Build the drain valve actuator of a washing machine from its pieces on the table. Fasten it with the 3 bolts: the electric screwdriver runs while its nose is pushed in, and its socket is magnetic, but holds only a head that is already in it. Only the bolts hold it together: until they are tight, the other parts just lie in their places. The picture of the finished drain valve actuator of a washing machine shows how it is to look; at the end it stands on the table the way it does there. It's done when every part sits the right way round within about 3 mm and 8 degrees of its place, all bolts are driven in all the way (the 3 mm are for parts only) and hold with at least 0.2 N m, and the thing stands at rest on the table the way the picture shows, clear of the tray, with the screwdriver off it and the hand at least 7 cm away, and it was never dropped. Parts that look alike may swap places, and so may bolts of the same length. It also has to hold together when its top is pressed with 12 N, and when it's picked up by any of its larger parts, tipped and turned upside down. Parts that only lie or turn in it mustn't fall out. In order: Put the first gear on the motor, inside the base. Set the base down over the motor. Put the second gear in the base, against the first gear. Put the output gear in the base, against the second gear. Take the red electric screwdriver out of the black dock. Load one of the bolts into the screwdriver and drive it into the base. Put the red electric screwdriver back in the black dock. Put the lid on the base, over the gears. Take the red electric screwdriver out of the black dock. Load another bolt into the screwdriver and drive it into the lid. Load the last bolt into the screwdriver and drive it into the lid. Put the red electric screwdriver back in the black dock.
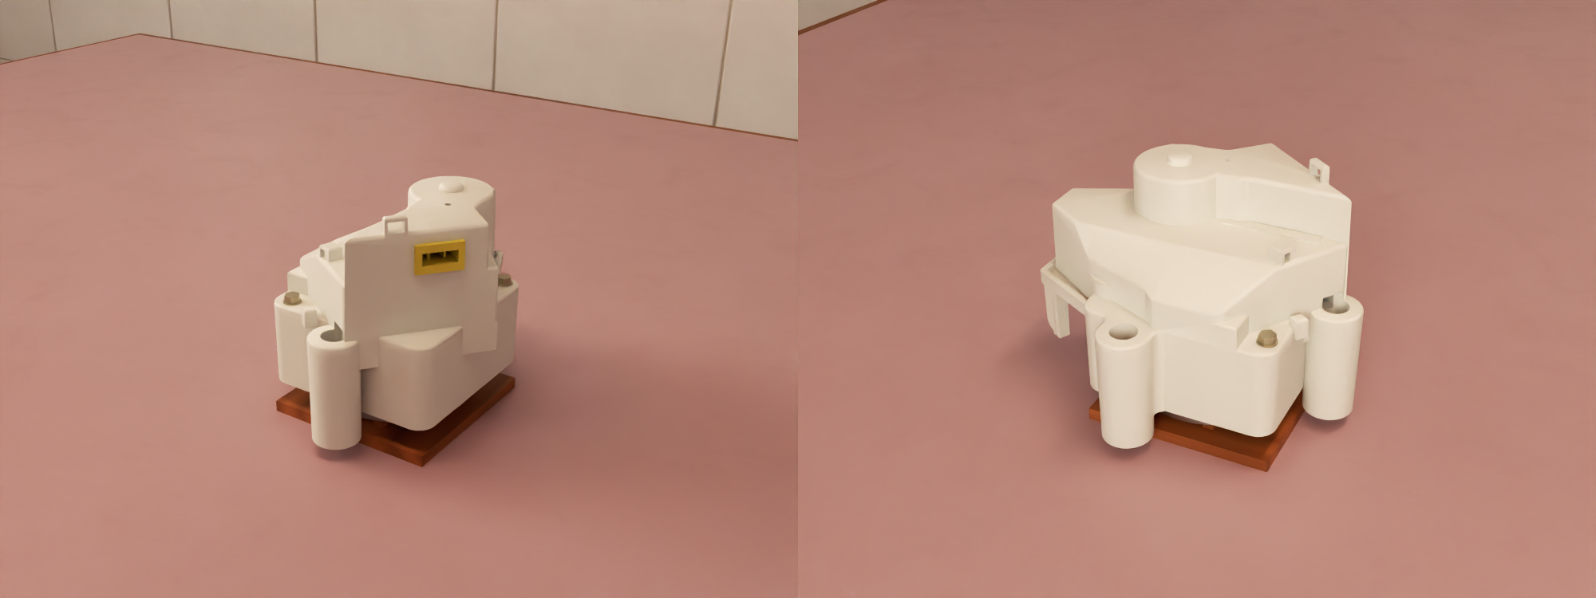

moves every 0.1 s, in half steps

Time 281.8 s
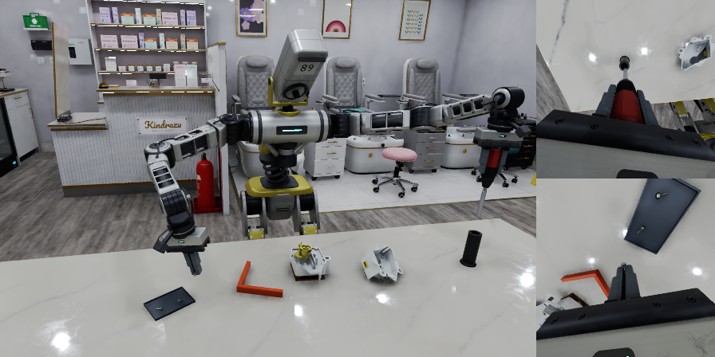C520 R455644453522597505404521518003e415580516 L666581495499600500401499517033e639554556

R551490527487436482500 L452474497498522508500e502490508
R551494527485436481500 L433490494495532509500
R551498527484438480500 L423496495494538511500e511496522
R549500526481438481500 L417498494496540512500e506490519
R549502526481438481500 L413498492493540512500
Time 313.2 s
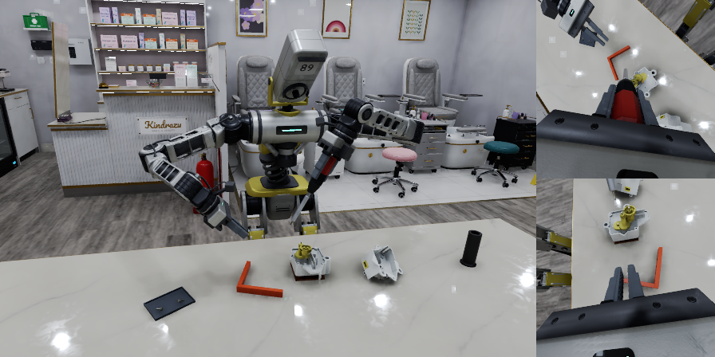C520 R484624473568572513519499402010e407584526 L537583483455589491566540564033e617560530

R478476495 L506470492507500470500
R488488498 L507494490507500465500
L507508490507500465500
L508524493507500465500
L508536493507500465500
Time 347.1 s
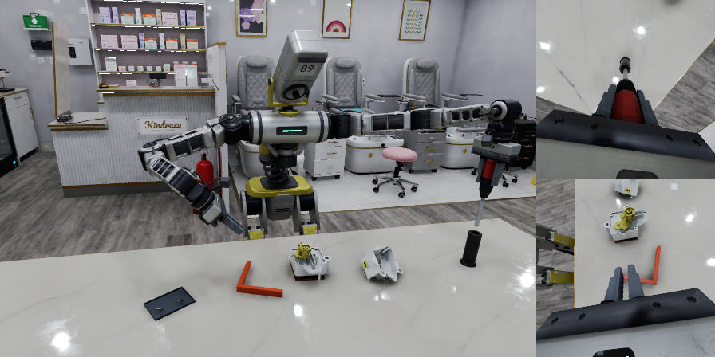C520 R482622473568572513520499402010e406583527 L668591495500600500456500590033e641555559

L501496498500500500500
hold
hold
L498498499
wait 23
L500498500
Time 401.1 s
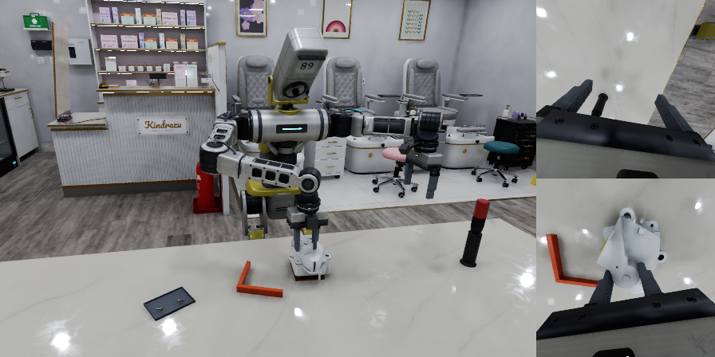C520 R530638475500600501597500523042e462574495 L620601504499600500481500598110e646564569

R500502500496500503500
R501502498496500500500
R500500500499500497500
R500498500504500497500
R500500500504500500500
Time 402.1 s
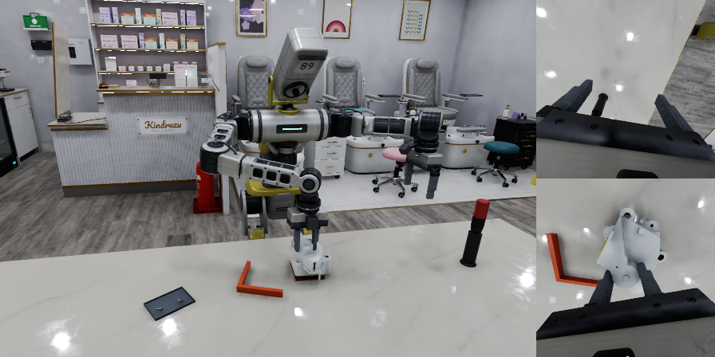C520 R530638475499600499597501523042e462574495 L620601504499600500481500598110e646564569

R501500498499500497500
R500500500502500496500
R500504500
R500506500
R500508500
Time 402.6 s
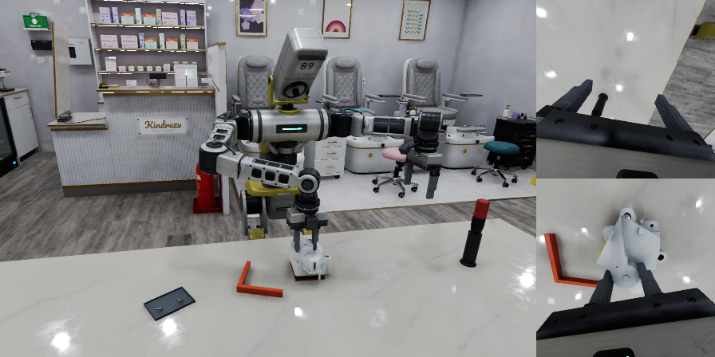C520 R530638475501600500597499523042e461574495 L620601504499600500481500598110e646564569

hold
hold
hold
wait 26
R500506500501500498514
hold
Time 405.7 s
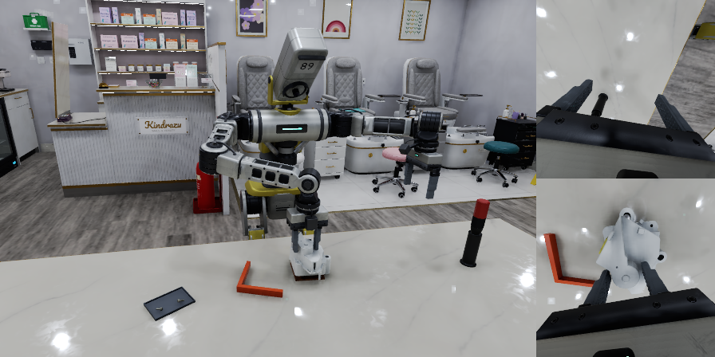C520 R530639475501600500597499523056e461574495 L620601504499600500481500598110e646564569

hold
R500502500500500500500
R500500500
R500492500
R500480500
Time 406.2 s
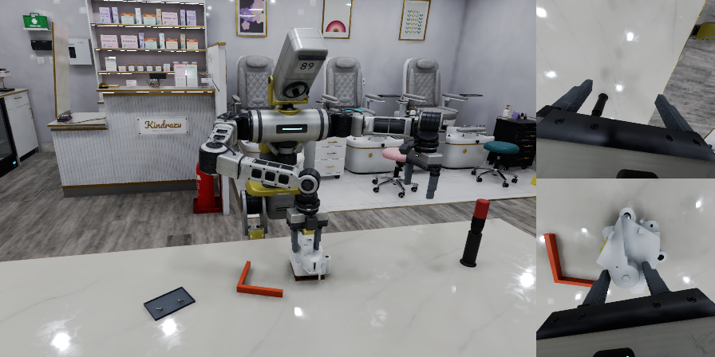C520 R530638474501600500597499523056e461574495 L620601504499600500481500598110e646564569

R500462500
R498448499
R500442500
R500446500
R499460502
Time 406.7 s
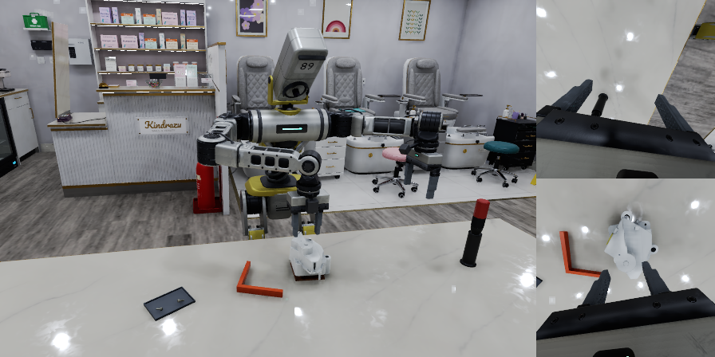C520 R530624474501600500597499523056e460568495 L620601504499600500481500598110e646564569

R500476500
R500490500
hold
hold
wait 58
L500500500500498500460
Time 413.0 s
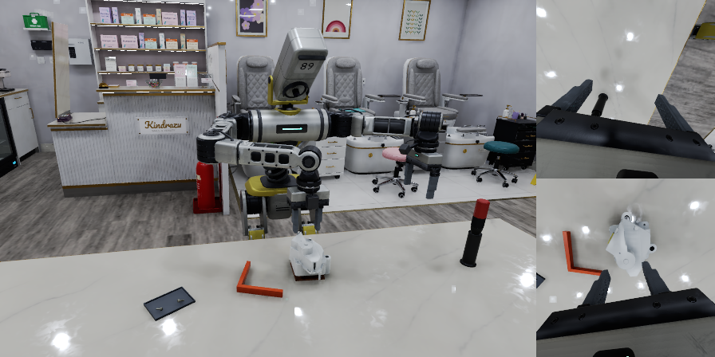C520 R530622475501600500597499523056e460566495 L620601504499600500481500598110e646564569

L510498498500494500460
L523498494500490500460
L543496487500480500481
L560494482500470500500
L569492480500464500500
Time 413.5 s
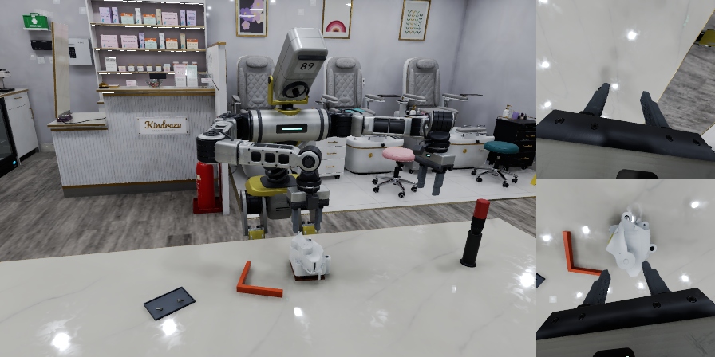C520 R530622475501600500597499523056e460566495 L629600501499600500466500594055e646564569

L574494481499462497500
L575496479499462497500
L575498479500462500500
L575498479500462500500
L575500479499462497500
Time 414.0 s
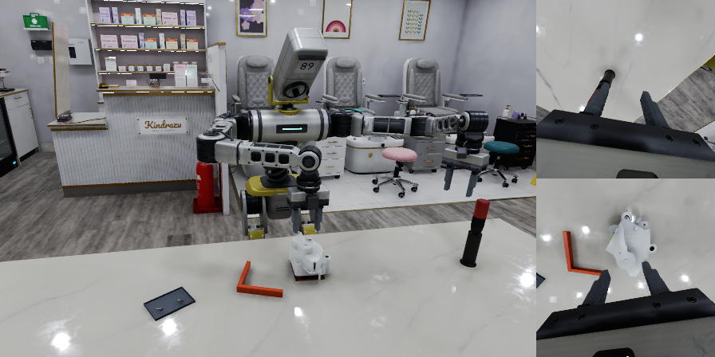C520 R530622475501600500597499523056e460566495 L649599496499600500435499576055e644563565

L572500480499464497500
L567500481498466499500
L550500486498474499500
L532500490501484498500
L514500494
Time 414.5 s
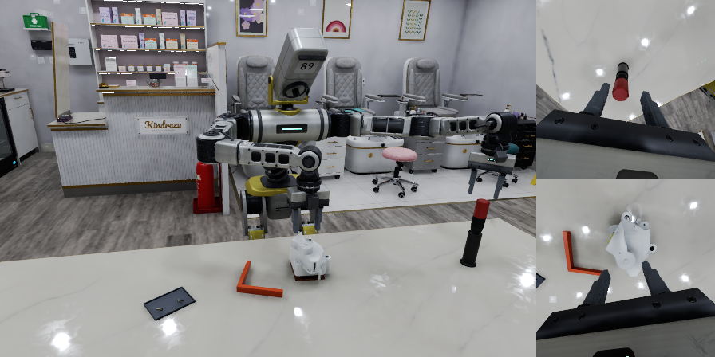C520 R530622475501600500597499523056e460566495 L665599491500600500417500556055e641561557

hold
L500500500498500499500
hold
hold
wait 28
L502500501500498500500
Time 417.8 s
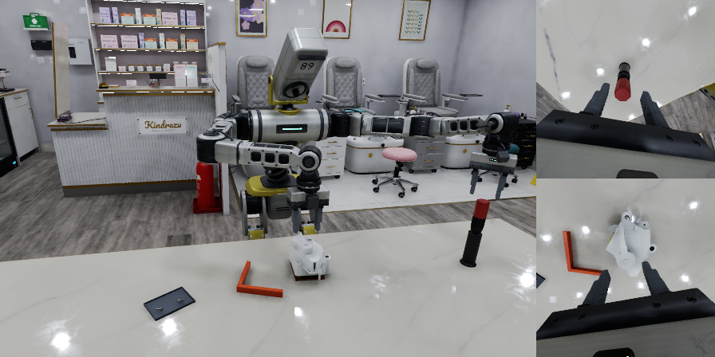C520 R530622475501600500597499523056e460566495 L665599491500600500417500555055e641561557

L504504505500490500500
L508510511500480500500
L513524518500468500500
L515538519500464500500
L510550512500476500500
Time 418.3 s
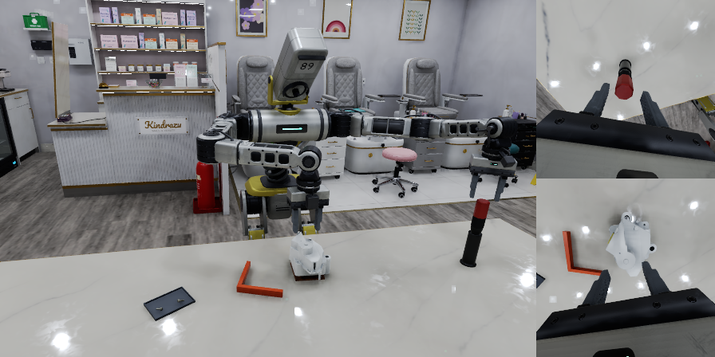C520 R530622475501600500597499523056e460566495 L667604494500600500407500536055e642564561

L503556506500490500500
L501558503
L500558500
L499552497
L498542499
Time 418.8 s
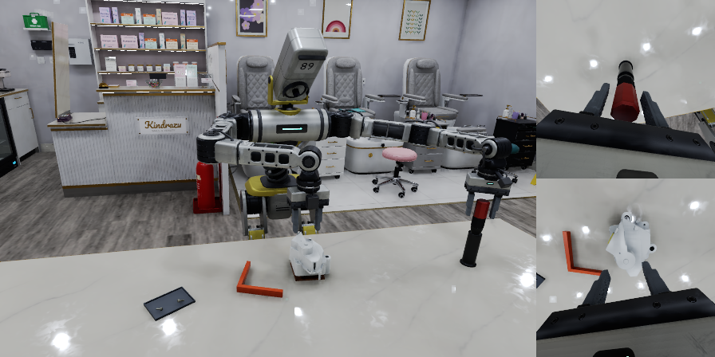C520 R530622475501600500597499523056e460566495 L668620495500600500405500532055e643570563

L498530499
L500518500
L500508500
L500502500500500500493
hold
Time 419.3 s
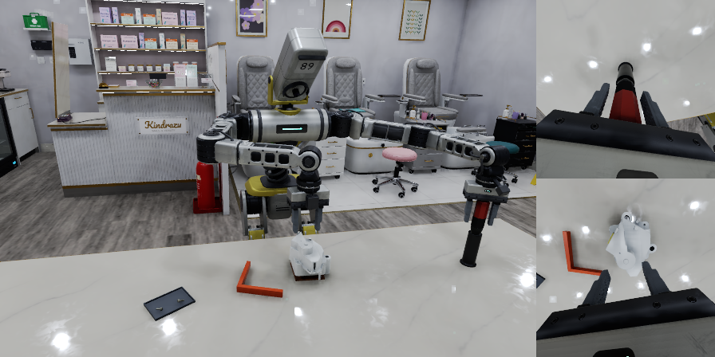C520 R530622475501600500597499523056e460566495 L668624495500600500405500532047e643571563

L500500500500500500493
hold
L500500500500500500493
hold
L500500500500500500493
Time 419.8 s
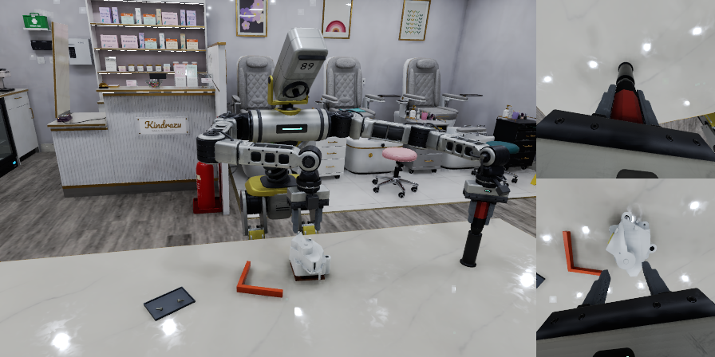C520 R530622475501600500597499523056e460566495 L668624495500600500405500532034e643571563

hold
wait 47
R500500500500500500460
R496502498500506500460
R491504495500516500462
R480508491500534500500
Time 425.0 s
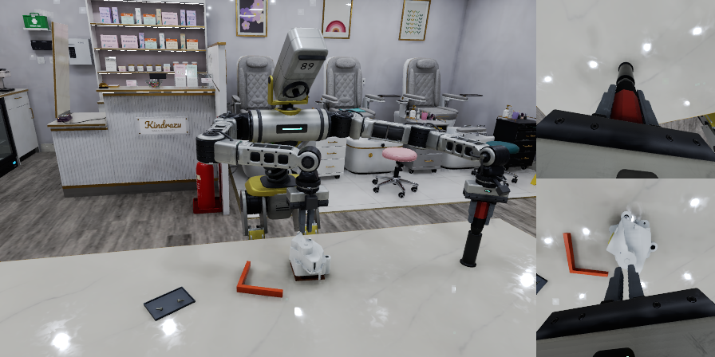C520 R529623474501600500598499518010e459566495 L668624495501600500405501532033e643571563

R471512487500552500500
R466514484500562500500
R463514485500566500500
R461516484500568500500
R461516484502568501500
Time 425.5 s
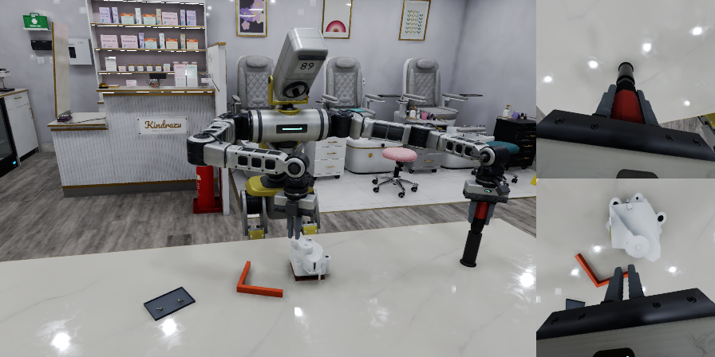C520 R520626470501600499592499461010e452568496 L668624495501600500405501532033e643571563

R461514484502568501500
R461514484500570500500
R461514484500570500500
R461514484500568500500
R461514484500568500500e473500508
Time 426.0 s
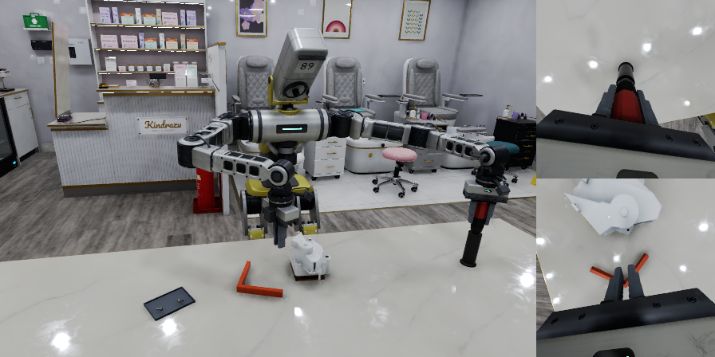C520 R509630466500600500549500413010e444571498 L668624495501600500405501532033e643571563

R461516484500568500500
R461516484500568500500
R461516484500568500500
R461516484500568500500
R463516485500568500500
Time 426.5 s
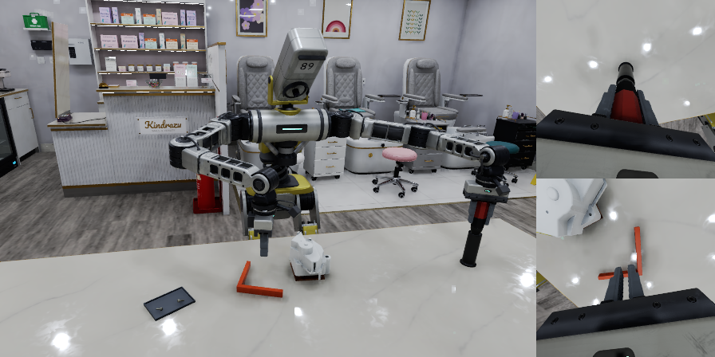C520 R498635461500600500487500401010e438572500 L668624495501600500405501532033e643571563

R463516485500568500500
R461514484500568500500
R461514484500568500500
R461516484500568500500
R461516484500568500500
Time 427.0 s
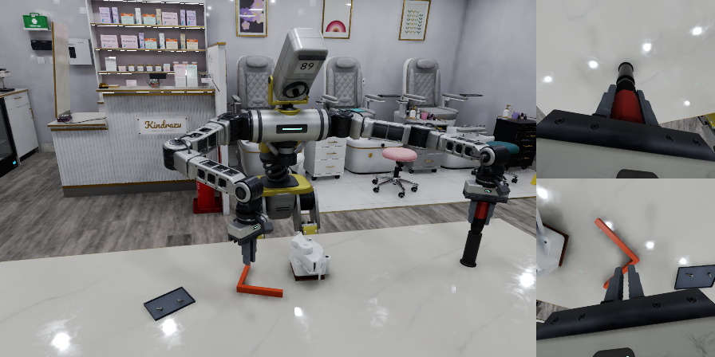C520 R488639457500600500429500429010e433574503 L668624495501600500405501532033e643571563

R462514482500568500500
R464514483500568500500
R463514485500568500500
R463514485500568500500e490500506
R461516484500568500500
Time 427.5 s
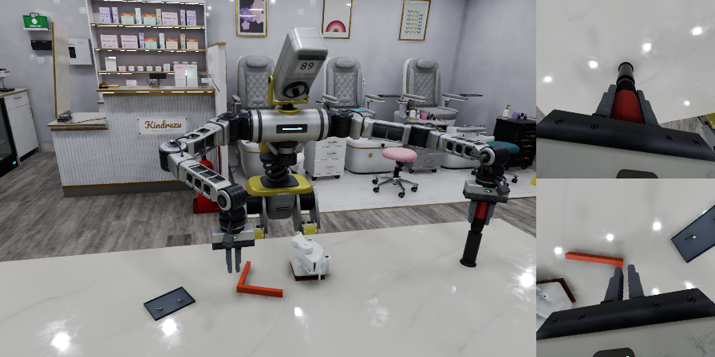C520 R477643452500600500401500487010e429576505 L668624495501600500405501532033e643571563

R462518486502568501500
R463516485500568500500
R461514484500568500500
R459514483500568500500
R461514484500568500500
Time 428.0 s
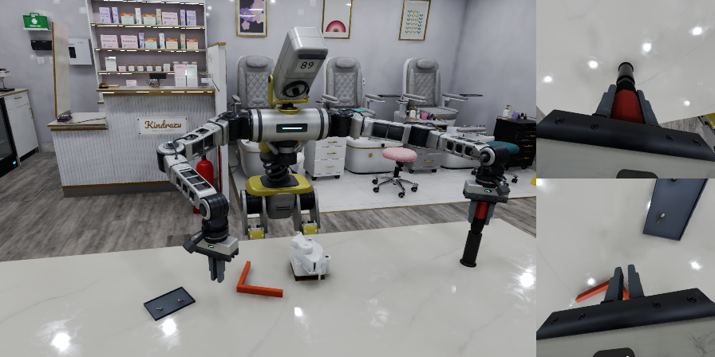C520 R467647448500600500413500549010e427578506 L668624495501600500405501532033e643571563

R461514484499568502500
R463514485499568502500
R466514484500564500500
R471512487500550500500
R481508492500534500500
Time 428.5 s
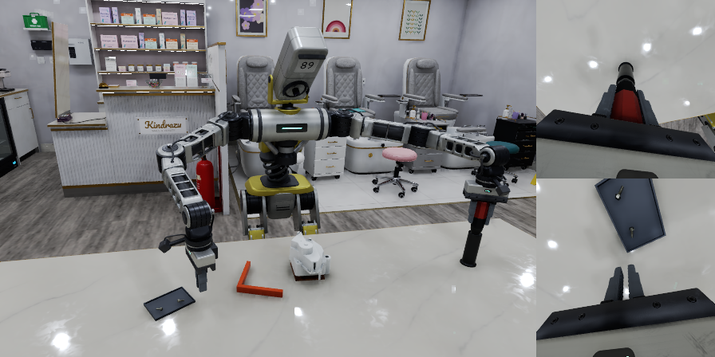C520 R457651444500600500456500590010e427579507 L668624495501600500405501532033e643571563

R490504497500518500500
hold
hold
hold
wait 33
R498500499500500500503
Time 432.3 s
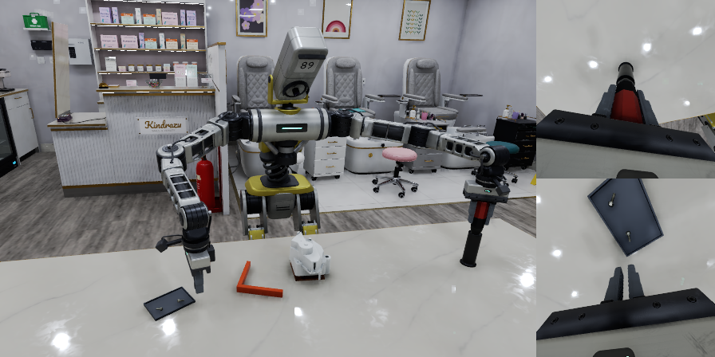C520 R456651443500600500463500593010e427580507 L668624495501600500405501532033e643571563

R491504500
R481508501500500500495
R462514503500498500500
R453520502
R461524502
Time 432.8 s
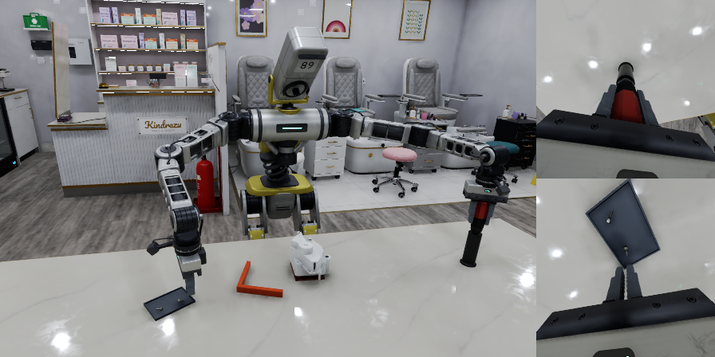C520 R449654444500600500462500592006e424581509 L668624495501600500405501532033e643571563

R477524501
R490522502
R497518501
R496510498
R493504496
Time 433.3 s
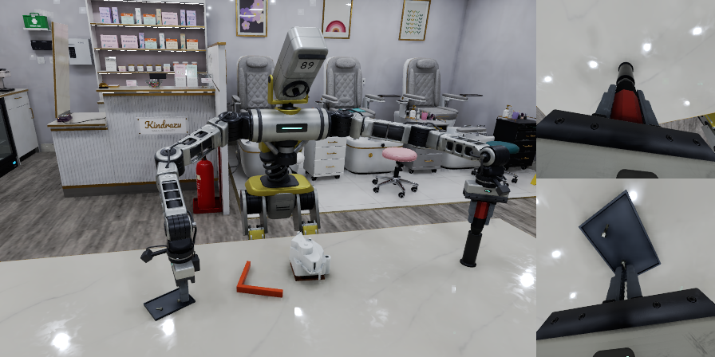C520 R445660444500600500462500592006e424583509 L668624495501600500405501532033e643571563

R491500495
R491500495500500500503
R489500494
R490500497
R496502500
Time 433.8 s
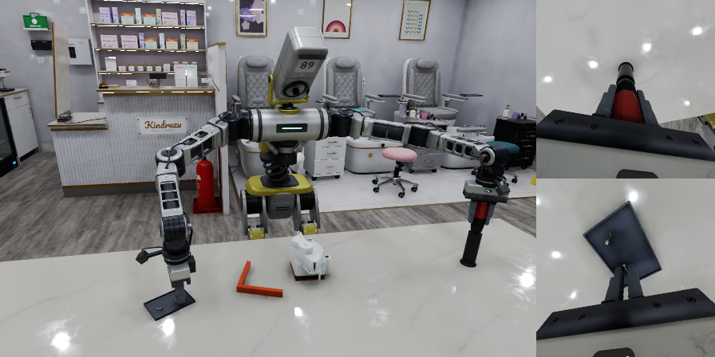C520 R443660443500600500462500592009e425583509 L668624495501600500405501532033e643571563

R500504500
R503508499
R502510501
hold
hold
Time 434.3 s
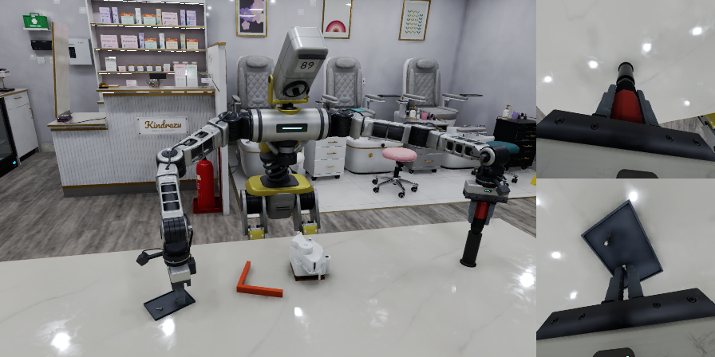C520 R443661443500600500462500592009e425584509 L668624495501600500405501532033e643571563

R500502500500498500497
hold
R499502502500500500497
hold
hold
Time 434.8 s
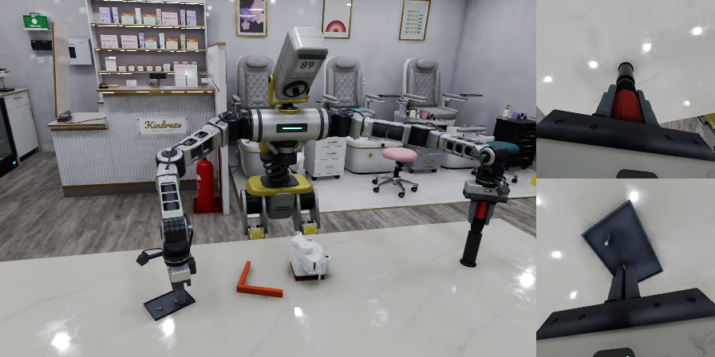C520 R443661443500600500461500592003e425584509 L668624495501600500405501532033e643571563

R500492500502500501504
R499480502
R501472498
R498474499
R500484500
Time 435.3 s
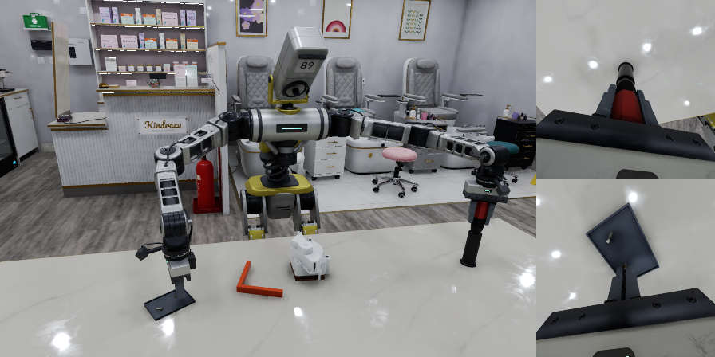C520 R443657443500600500461499592003e424581509 L668624495501600500405501532033e643571563

hold
hold
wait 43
R500500500500500500490 L500498500499500502490
R500492500 L500490500
R502482501500496500500 L500478500
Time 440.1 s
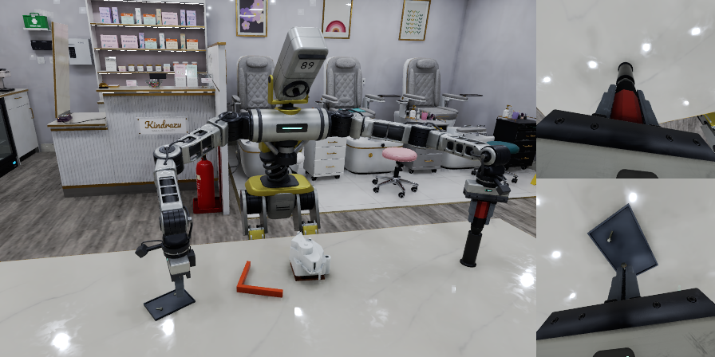C520 R443654443500600500461499592003e424581510 L668624495500600500405500532033e643571563

R512478507500482496500 L500452500
R524482515500464491500 L500426500
R534486521500450487500 L498406499
R540490523500440484500e485492508 L498396499
R540492526497436485500 L496394498500502500500e490456481
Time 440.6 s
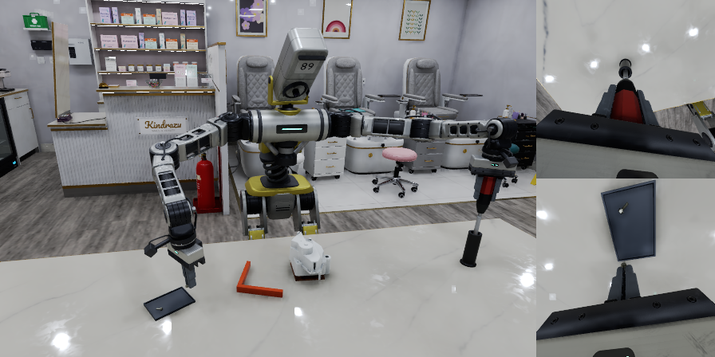C520 R451650448509600502427506568003e420579511 L668601495500600499405500532033e643564561

R542492527495434484500 L491396500502504501500
R542492527493434483500 L468408496500514504500
R540494526493436483500 L442426494498526508500
R540492526492436482500 L425444492495532509500e498478504
R540492526489436483500 L415462493494536511500e502476513
